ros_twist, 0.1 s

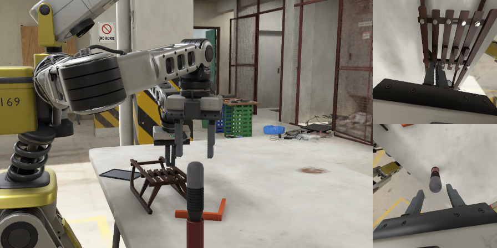R 312 -345 249, 0 0 -100, 87 -50 0, 56. L 378 63 119, 4 28 -96, -99 16 0, 6. Base. Camera 22 -1134 447, 32 93 -16, 95 -32 0

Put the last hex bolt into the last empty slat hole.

right_twist: {linear: {x: 0.000, y: 0.000, z: 0.000}, angular: {x: 0.00, y: 0.00, z: 0.00}}
right_gripper: {position: 0.056}
left_twist: {linear: {x: 0.000, y: 0.000, z: -0.020}, angular: {x: 0.00, y: 0.00, z: 0.00}}
left_gripper: {position: 0.004}
cmd_vel: {linear: {x: 0.000, y: 0.000}, angular: {z: 0.00}}
